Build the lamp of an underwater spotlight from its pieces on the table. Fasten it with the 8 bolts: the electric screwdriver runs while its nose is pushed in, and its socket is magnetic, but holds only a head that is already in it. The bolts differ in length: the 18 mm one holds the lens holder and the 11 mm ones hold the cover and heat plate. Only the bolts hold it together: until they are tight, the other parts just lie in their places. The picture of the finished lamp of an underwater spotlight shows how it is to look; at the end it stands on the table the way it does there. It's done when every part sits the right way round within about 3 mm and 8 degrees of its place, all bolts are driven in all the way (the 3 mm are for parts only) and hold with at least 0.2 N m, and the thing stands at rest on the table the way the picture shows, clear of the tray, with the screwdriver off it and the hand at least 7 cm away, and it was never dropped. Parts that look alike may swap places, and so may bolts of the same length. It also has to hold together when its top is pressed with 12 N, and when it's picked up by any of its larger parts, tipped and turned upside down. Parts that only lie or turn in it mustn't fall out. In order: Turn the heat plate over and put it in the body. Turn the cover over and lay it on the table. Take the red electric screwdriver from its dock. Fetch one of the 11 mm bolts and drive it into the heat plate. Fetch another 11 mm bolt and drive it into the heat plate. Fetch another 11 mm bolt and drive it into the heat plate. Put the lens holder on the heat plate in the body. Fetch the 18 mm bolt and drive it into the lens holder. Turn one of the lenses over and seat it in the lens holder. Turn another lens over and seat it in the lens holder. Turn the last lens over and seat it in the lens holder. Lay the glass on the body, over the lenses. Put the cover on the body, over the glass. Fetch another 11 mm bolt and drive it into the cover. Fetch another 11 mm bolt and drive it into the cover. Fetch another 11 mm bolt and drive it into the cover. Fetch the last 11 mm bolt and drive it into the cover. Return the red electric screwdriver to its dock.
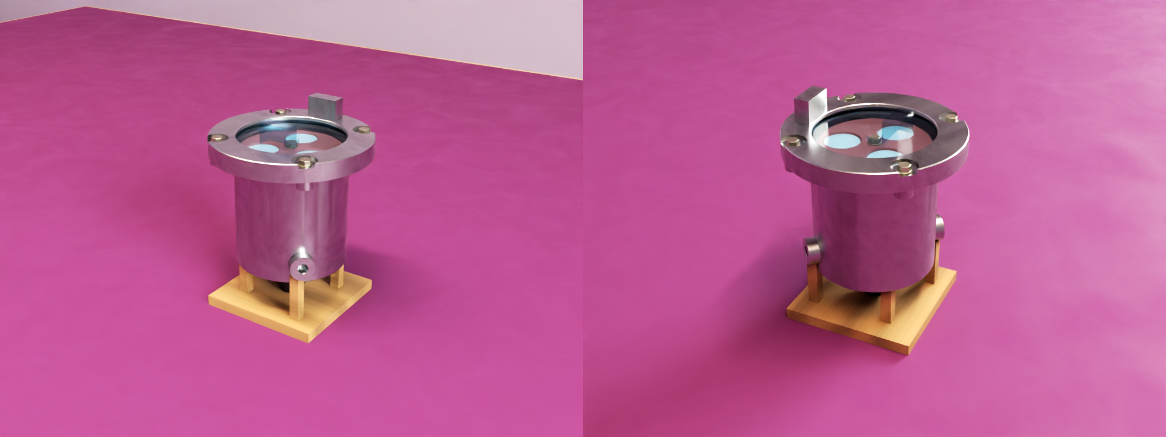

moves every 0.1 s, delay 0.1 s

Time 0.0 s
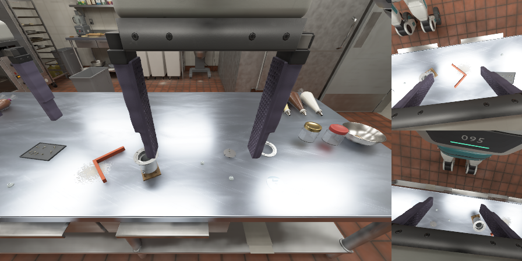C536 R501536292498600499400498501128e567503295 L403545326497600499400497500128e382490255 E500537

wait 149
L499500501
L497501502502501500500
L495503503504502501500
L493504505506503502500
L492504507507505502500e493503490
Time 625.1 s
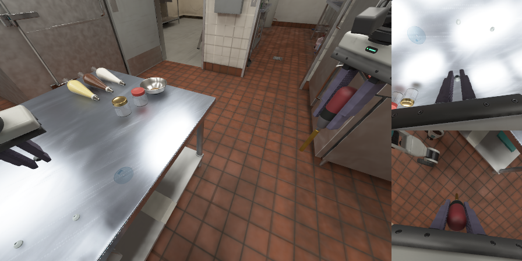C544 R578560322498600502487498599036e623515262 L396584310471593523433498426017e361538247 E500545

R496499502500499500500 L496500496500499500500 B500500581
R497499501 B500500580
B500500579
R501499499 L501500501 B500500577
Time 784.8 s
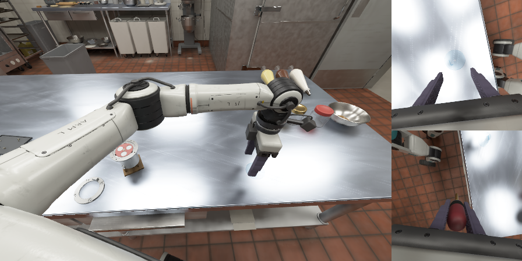C544 R610559278499600502530498595036e629520212 L546612325500600497487497401075e471545318 E518545

L510517499500501499500
L502513500
L500506501
hold
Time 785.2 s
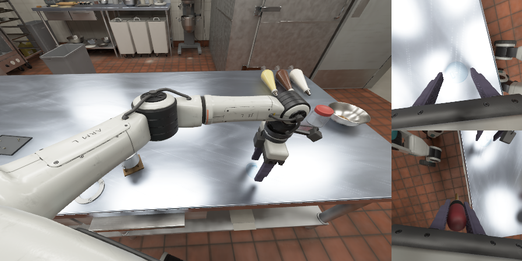C544 R610559278499600502530498595036e629520212 L552619325501600497484497401075e477549314 E518545

hold
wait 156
L500501500
L500505500
L500507499
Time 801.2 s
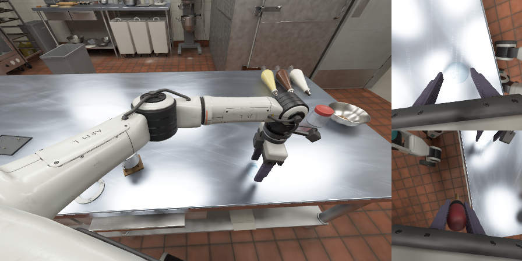C544 R610559278499600502530498595036e629520212 L552620325501600497485498401075e477549314 E518545

L500507500
L500505500
hold
L500501500500500500497
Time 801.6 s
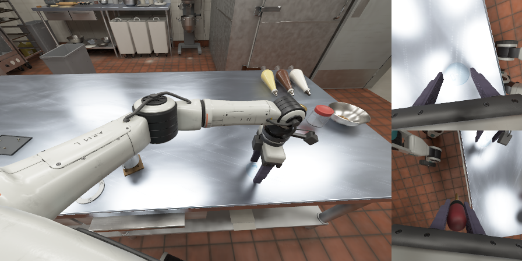C544 R610559278499600502530498595036e629520212 L552622325501600497485497401075e477550314 E518545

hold
hold
L500501500501500500497
hold
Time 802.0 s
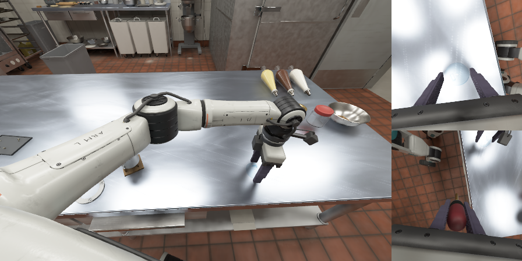C544 R610559278499600502530498595036e629520212 L552622325501600497485498401069e477550314 E518545

L500501500500500500497
hold
L500501500500500500497
hold
hold
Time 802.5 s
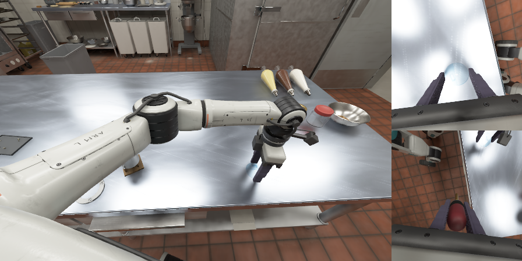C544 R610559278499600502530498595036e629520212 L552623325500600497484497401065e478550314 E518545

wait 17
L500499501
L500493501
L498485500500499500500
L490477500500494500500
L481471501501489500500
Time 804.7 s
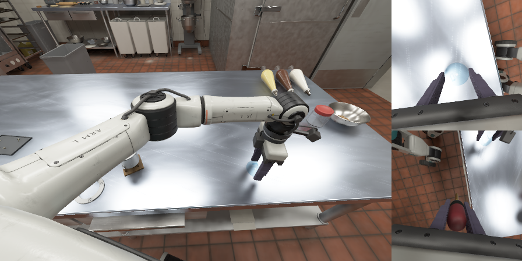C544 R610559278499600502530498595036e629520212 L551618325500600497486497401065e477548314 E518545

L473469501500485500500
L467470501500482500500
L463470501500480500500
L459471501499479501500
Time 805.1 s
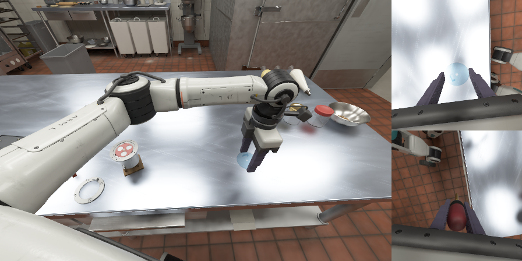C544 R610559278499600502530498595036e629520212 L539605326502600499511499401065e465543321 E518545

L456475502499478501500
L454478504499476501500
L452483504499475501500
L451487503499475501500e453488502
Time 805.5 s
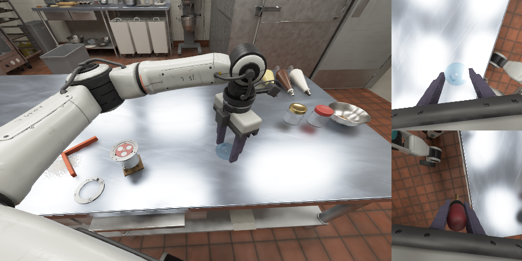C544 R610559278499600502530498595036e629520212 L519594327503600499544498410065e447539325 E518545

L451492503499474501500
L451495502500474501500
L451498502500474500500
L452498502499474500500
